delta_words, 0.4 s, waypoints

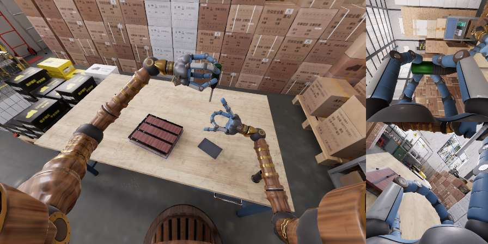R 164 576 520, -92 -19 34, 34 0 94, 0, tips 0 -7 162, 140 0 163, 0 7 162, -134 0 167. L 139 306 527, 98 1 -18, -14 68 -72, 38, tips 0 30 176, 30 2 176, -1 -27 176, -28 -2 176. Base. Head 0 50. Camera 834, 0 77 64, 100 0 0

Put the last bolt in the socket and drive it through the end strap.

R right 0t500501499i500500500m500498498r500500500 L right 2 down 9 near 1 close 15t497479489i470480481m519531479r528520482 B500500500 E499501
